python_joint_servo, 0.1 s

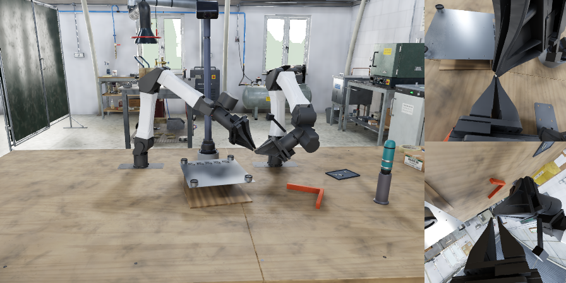R joints 72 9 114 -5 112 39, 246 163 137, 60 67 -44, -52 74 42, 10. L joints -13 -8 136 68 39 67, 250 183 125, 1 -80 -60, -100 1 -3, 2. Camera 1451 -45 502, -96 4 -27, 4 100 0
right.servo_j([1.265, 0.158, 1.993, -0.090, 1.952, 0.681])
right.gripper.move(0.010)
left.servo_j([-0.233, -0.132, 2.366, 1.187, 0.676, 1.174])
left.gripper.move(0.002)

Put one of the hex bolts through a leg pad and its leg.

right.servo_j([1.265, 0.158, 1.996, -0.093, 1.957, 0.680])
right.gripper.move(0.000)
left.servo_j([-0.234, -0.133, 2.367, 1.185, 0.677, 1.176])
left.gripper.move(0.000)
